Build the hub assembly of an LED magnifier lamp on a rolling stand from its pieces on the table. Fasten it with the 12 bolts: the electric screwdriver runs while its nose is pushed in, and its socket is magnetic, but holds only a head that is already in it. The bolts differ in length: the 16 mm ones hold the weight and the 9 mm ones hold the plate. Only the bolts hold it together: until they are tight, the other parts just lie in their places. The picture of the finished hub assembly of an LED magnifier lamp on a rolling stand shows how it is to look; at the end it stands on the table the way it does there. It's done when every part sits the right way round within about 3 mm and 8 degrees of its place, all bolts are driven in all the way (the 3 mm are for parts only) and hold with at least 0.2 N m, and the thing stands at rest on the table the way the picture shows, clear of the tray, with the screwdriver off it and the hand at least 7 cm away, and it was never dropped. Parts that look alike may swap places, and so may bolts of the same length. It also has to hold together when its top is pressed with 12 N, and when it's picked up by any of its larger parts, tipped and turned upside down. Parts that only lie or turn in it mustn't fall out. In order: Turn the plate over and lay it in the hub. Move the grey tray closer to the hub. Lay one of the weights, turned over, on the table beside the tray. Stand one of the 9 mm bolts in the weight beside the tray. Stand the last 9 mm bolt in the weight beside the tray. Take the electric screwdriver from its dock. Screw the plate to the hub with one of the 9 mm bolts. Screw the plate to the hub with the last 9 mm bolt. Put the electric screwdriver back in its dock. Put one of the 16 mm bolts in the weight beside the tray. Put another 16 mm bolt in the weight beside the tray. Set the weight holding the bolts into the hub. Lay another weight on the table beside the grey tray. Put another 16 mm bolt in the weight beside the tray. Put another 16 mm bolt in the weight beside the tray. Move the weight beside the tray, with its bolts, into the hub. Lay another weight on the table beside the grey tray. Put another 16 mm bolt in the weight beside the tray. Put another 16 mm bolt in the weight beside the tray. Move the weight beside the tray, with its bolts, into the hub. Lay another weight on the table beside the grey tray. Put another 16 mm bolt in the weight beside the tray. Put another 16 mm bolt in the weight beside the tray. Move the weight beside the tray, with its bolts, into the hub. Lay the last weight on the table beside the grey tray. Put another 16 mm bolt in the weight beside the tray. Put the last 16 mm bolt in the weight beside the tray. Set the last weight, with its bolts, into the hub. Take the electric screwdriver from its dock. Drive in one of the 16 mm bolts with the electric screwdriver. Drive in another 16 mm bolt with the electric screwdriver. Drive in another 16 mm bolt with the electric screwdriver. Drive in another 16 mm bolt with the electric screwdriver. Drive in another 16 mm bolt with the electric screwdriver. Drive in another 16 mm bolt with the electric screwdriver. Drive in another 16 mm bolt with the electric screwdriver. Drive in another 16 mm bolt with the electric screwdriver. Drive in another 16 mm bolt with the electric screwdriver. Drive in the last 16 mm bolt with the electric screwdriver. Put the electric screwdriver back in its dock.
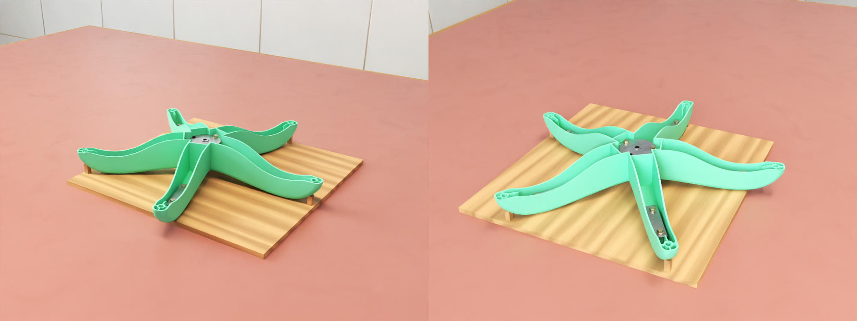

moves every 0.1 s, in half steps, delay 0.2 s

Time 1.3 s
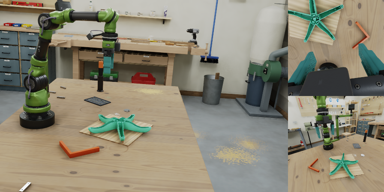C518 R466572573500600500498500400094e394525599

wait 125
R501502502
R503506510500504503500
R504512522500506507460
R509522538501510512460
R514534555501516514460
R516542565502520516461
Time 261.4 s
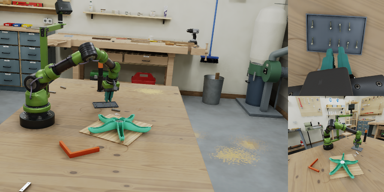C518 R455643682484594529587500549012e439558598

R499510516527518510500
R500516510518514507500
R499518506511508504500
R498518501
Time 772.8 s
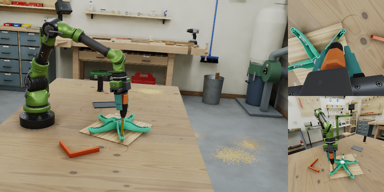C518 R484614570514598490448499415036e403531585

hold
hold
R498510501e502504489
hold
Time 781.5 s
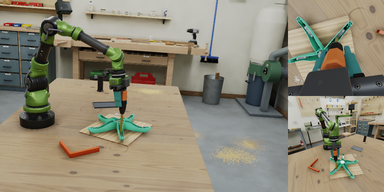C518 R482613579515598491452499412036e400529588

hold
hold
hold
hold
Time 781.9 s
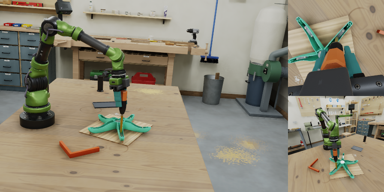C518 R482613578515599491452499412036e401529588

hold
hold
R498510501
hold
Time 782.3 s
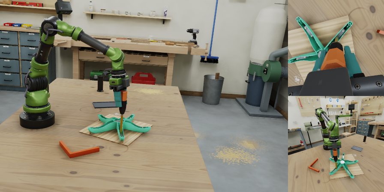C518 R482613578515599491452499412036e401529588

hold
R500508500
hold
hold
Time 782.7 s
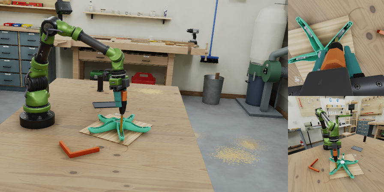C518 R482613579515598491452499412036e401529588

R498508501
hold
hold
R498510501
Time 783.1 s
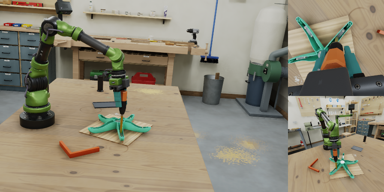C518 R482613578515598491452500412036e401529588

hold
hold
hold
hold
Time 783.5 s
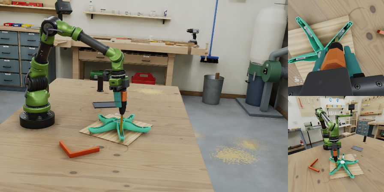C518 R482614579515598491452499412036e400529588

hold
R500510500
hold
hold
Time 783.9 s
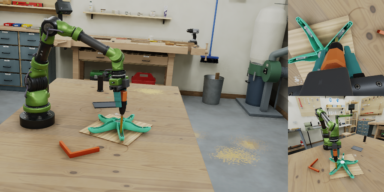C518 R482614579515598491452499412036e401529588

hold
hold
hold
hold
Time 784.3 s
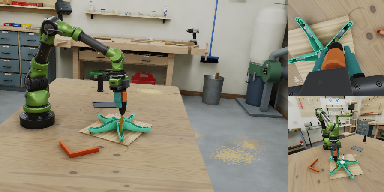C518 R482614578515599491452499412036e401530588

R498508501
hold
hold
hold
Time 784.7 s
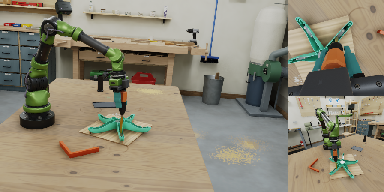C518 R482614578515598491452499412036e401530588

R498510501
hold
hold
hold
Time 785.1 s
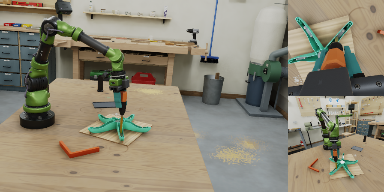C518 R482614579515598491452499412036e401530588

hold
hold
hold
R500510500
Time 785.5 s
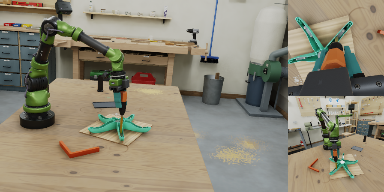C518 R482614579515598491452499412036e401530588

hold
hold
hold
hold
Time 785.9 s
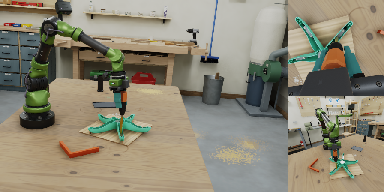C518 R482614578515598491452499412036e401530588

hold
hold
hold
hold
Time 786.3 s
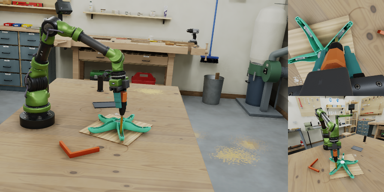C518 R482615578515599491453499412036e401530588

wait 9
R498506501
R500502500
R500498500
R500498500502496499500
R500498500500492500500
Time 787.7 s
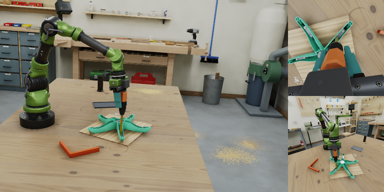C518 R482614578515598491452499412036e401530588

R500496500500492500500
R500492500
R500486500500498500500
R501482502
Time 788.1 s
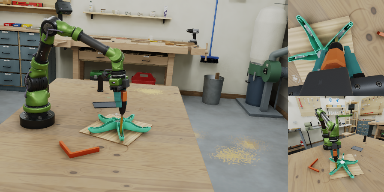C518 R482614578515599492457500410036e400529588

R500488500
hold
hold
hold
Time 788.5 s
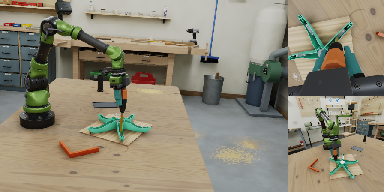C518 R482611578515599492457500410036e400529588

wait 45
R500494500
R500488500
R500476500
R501466502
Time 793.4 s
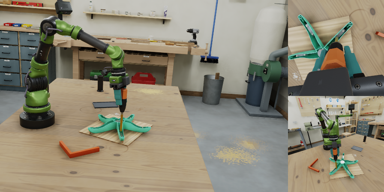C518 R482611578515599492457500410036e400529588

R508460504500504500500
R513458508500508500500
R524468515500514500500
R537480520500522500500
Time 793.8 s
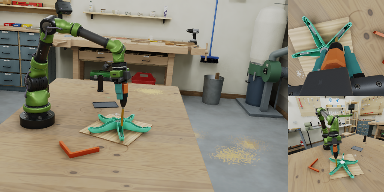C518 R483603579515599492455500411036e399528589

R548490527500528500500
R553498530502532499500
R557504532502534499500
R557508532499532498500
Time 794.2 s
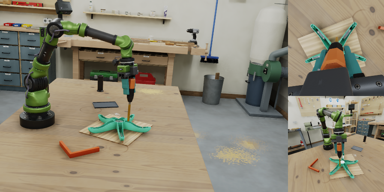C518 R492599584513599490440500420036e406531590

R553514530499530498500
R549518528499528498500
R540522523500522500500e545534506
R526522515500516500500
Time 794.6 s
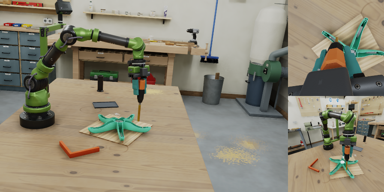C518 R504602591510599487422500437036e419538592

R513518508502510499500
R505512504
hold
R500500500
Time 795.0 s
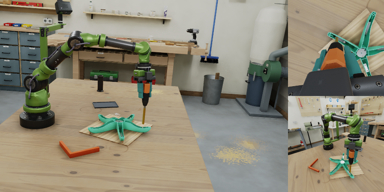C518 R509607594509599486416500446036e426544593

hold
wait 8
R498500501
R500504503
R498508504
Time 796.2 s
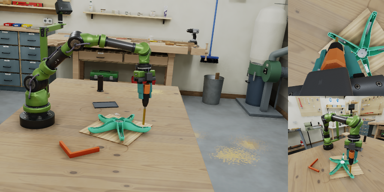C518 R509607594509599486416500446036e426544593

R495510504
R497508502
R498506501
R498504501
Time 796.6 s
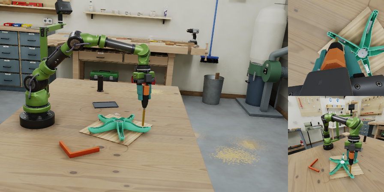C518 R508610595509599486416500446036e426544593

R498504501
R500502500
R500504500
R500506500
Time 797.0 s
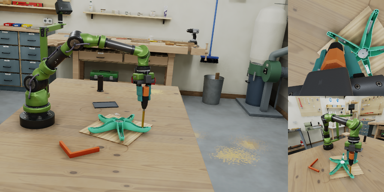C518 R508611595509599486416500446036e426544593

R500506500
R499508498
R500510500
R500510500
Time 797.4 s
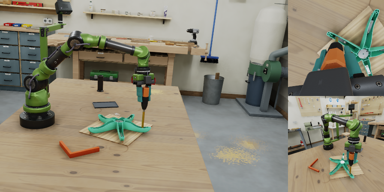C518 R508612595509599486416500446036e426544593

hold
R500508500
hold
R498508501
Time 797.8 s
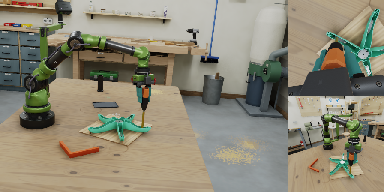C518 R508612595509599486416500446036e426544593

hold
R498508501500500500500
hold
R500508500
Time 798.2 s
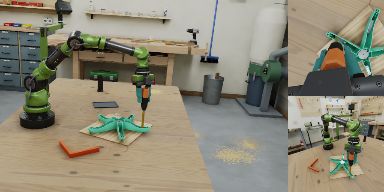C518 R508613595509599486416500446036e426544593

R500510500
hold
hold
hold
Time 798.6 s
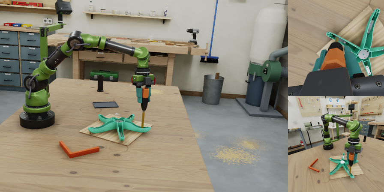C518 R508613595509599486416500446036e426544593

hold
hold
hold
hold
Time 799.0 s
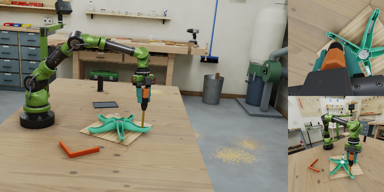C518 R508613595509599486416500446036e426544593

hold
hold
R500510500
hold
